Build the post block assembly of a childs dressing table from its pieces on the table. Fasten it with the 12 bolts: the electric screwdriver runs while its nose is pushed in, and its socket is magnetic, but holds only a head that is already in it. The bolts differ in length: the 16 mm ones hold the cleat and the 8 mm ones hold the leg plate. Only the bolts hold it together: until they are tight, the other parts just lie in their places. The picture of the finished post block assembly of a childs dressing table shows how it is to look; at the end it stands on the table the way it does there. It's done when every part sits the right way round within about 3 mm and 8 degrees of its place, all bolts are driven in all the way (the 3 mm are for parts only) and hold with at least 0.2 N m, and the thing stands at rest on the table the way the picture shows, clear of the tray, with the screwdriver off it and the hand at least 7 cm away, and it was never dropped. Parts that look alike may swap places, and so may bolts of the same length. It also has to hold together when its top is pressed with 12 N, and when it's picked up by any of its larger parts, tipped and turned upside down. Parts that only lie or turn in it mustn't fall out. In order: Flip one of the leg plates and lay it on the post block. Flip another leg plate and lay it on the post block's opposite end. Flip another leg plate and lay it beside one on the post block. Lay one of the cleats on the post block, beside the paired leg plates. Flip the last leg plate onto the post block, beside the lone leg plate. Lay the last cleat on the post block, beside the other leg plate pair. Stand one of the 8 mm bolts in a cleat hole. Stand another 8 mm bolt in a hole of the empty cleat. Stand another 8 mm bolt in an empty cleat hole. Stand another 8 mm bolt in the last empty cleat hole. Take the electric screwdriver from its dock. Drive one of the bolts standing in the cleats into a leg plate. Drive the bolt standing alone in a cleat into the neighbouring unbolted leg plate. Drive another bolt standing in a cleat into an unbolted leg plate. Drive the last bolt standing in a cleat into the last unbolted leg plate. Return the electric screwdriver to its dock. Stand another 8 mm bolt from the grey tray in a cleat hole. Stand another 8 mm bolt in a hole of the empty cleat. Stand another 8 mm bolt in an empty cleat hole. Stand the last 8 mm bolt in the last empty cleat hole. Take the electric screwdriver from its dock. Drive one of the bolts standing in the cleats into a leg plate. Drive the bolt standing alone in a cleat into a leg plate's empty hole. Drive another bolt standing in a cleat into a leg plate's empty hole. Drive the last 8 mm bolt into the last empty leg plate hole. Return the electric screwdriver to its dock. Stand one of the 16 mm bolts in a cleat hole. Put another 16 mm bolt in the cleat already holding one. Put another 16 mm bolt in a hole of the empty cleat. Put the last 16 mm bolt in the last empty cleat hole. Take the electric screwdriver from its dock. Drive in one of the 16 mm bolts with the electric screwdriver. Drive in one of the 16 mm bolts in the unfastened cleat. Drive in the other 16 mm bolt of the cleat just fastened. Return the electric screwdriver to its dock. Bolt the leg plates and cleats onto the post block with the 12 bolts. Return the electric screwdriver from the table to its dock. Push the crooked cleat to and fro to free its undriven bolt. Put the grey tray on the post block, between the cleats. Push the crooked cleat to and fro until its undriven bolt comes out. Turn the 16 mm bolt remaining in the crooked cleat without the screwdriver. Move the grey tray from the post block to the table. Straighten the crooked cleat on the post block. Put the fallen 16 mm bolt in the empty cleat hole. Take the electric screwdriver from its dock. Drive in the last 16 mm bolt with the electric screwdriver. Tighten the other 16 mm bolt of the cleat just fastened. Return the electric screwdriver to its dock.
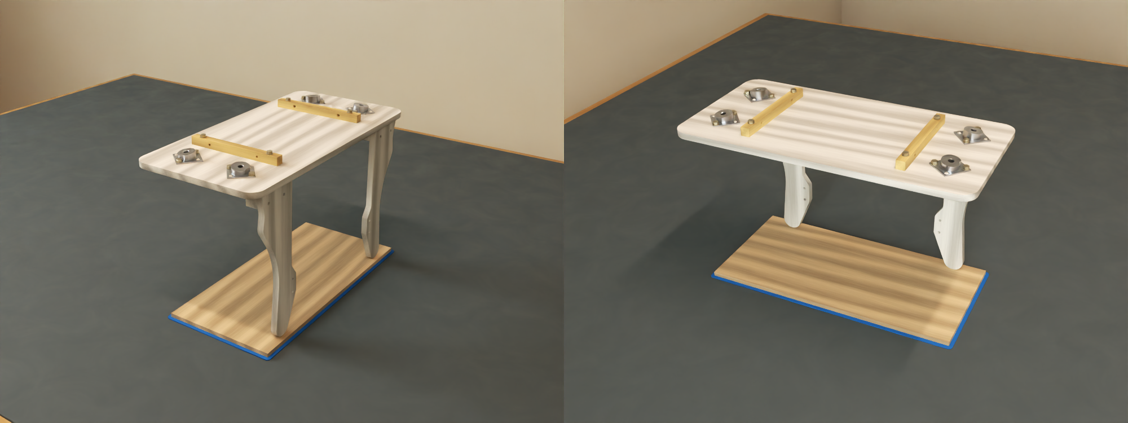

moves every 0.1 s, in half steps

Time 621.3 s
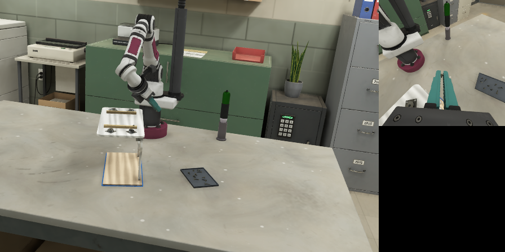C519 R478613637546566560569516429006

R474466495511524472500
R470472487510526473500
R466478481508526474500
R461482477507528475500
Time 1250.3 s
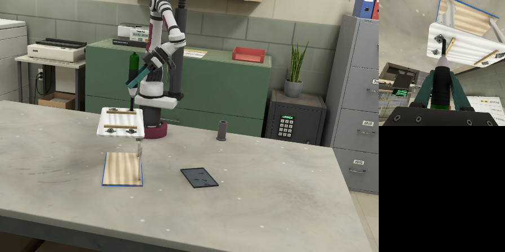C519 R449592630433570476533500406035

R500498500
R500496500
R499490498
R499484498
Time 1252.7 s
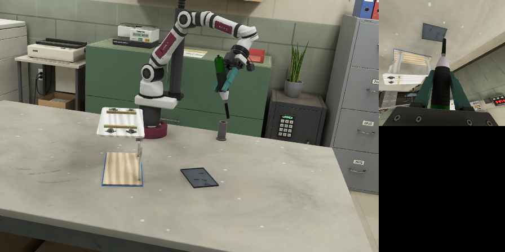C519 R537586613463577448555473421035

R601514545499488488500
R597516553500488490500
R589518563501488492500
R584518570502488493500
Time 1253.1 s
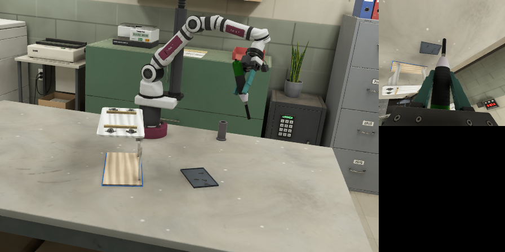C519 R556590625471578445559469426035

R574520577505488496500
R563522585506488498500
R551524592504488499500
R541522599505488504500
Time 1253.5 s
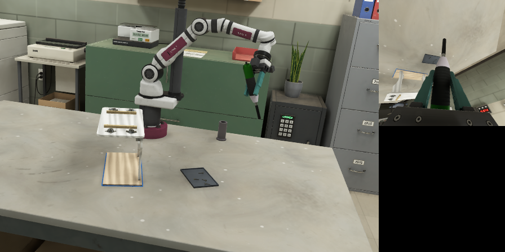C519 R568594643477580445565471430035

R529522603506488505500
R519526606508488507500
R506528605507490510500
R494528606505490514500
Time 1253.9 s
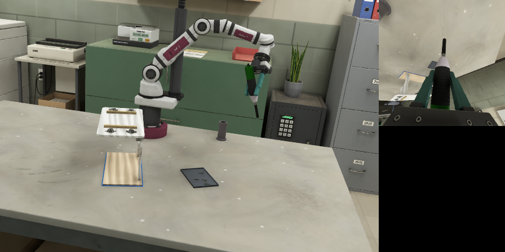C519 R571600665476580446573477435035

R480528604504490515500
R471528601504488515500
R460526594503490518500
R451524591502490519500
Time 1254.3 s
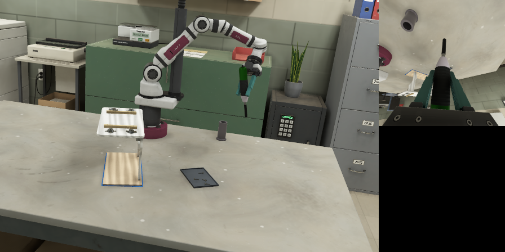C519 R566605683473578444579485441035

R442522586500490520500
R437522579498490521500
R440524564499492518500
R450528550498492514500
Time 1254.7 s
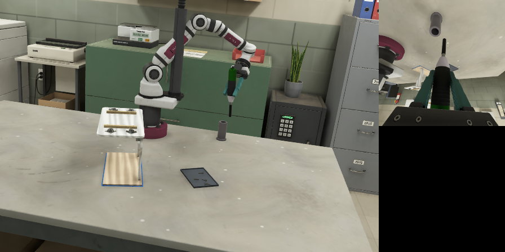C519 R552611700467573440585496448035

R465536533498496511500
R482544519
R493548508
R497548502501498502500
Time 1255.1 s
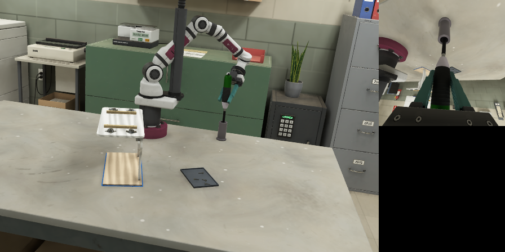C519 R549620703465571439586498449035

R498546501
R498548501
R498546501
R500542500
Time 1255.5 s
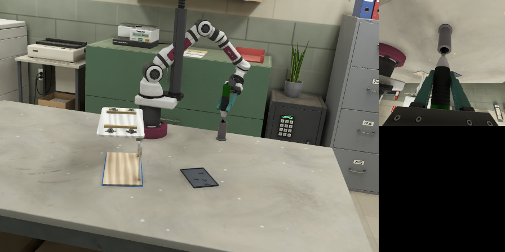C519 R548630703465570438586499450035

R501536502
R501528502
R501520502
R501514502
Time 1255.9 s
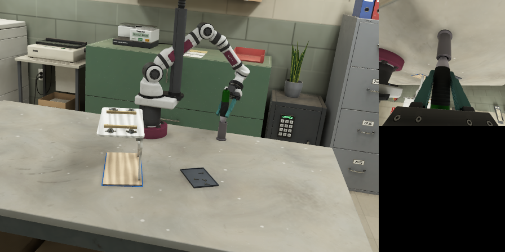C519 R548636703465571438586499450035

R501510502
R503506500
hold
hold
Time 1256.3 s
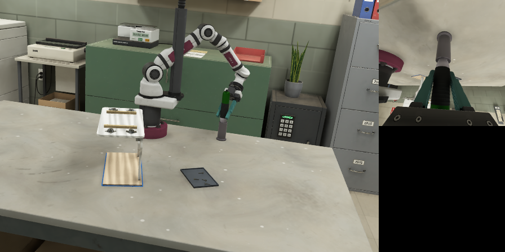C519 R549638703465571439586499450035

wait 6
R500500500502500499520
hold
hold
hold
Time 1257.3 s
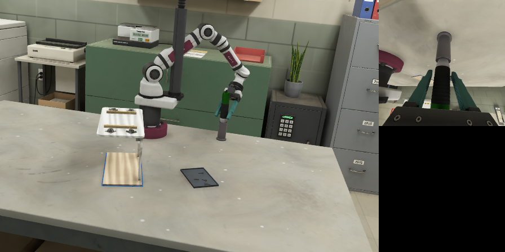C519 R549638703465571439586499450055

hold
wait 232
R502500503
R506500508
R512498519
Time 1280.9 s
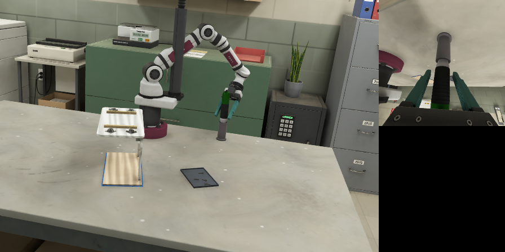C519 R549638704465571439586499450055

R520494530
R528492541
R531488549
R531484549
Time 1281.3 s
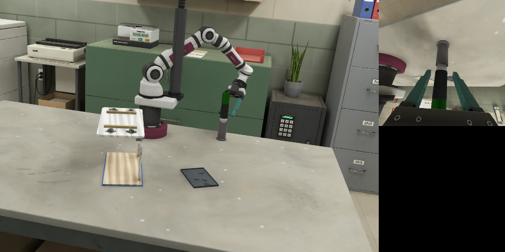C519 R554636712465571439586499450055

R535482541500502497500
R540488520504506495500
R546496495508510494500
R552506466511514492500
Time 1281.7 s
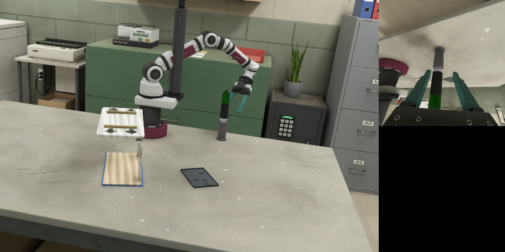C519 R561633717465573441585498447055

R555516439513518488500
R554520422515518484500
R553520413514518482500
R548520410511518482460
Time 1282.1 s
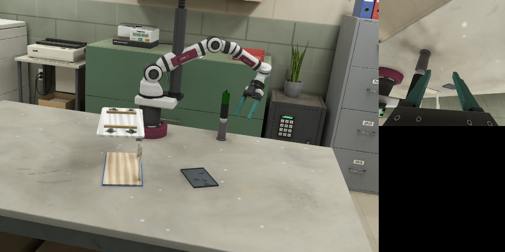C519 R573636705465581454577497436055

R542520406510518483500
R537518403508520481500
R531516400508518481500
R521514397507518482500
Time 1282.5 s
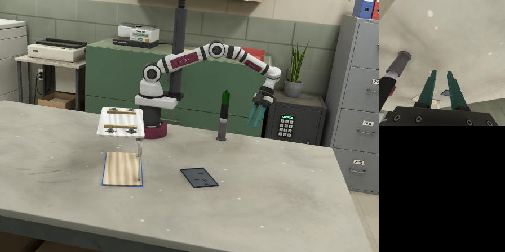C519 R582641683469589466565494425020

R511512394505518484500
R501514394505518486500
R493514396505520486500
R481514397505520486500
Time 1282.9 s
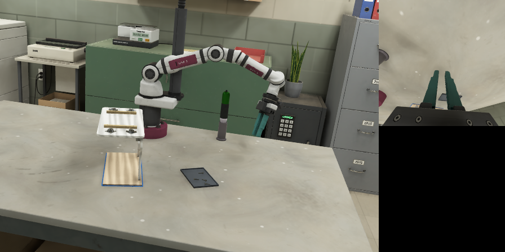C519 R583644662474593475553492416015

R472512399503518488500
R465512402503518490500
R458512407504520492500
R450514413504520492500
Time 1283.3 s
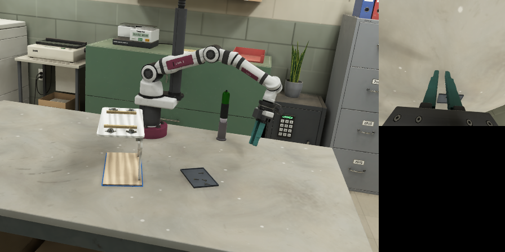C519 R576646642478596482541492409015

R442512418502520493500
R434512422502522493500
R425512426504522495500
R420514432504522495500
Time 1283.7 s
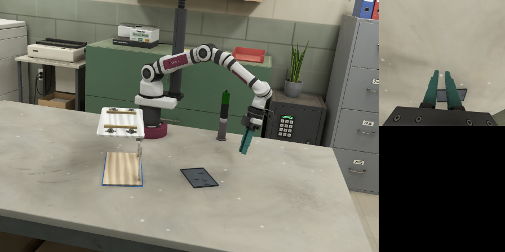C519 R562649625480597488526494404015

R415514439505522496500
R412514441505522496500
R408512446504522495500
R409514455504522495500
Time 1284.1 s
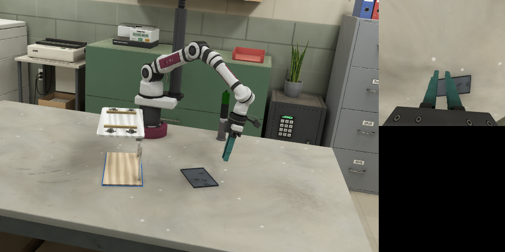C519 R544652613483598495510497401015

R414518462504522495500
R427524469503518498500
R446526481502514499500
R464524492
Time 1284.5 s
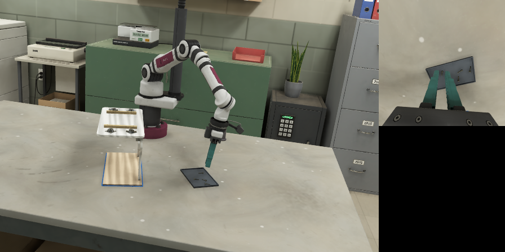C519 R529657606486599500496499400015

R482518496500504500500
R494512499
hold
hold
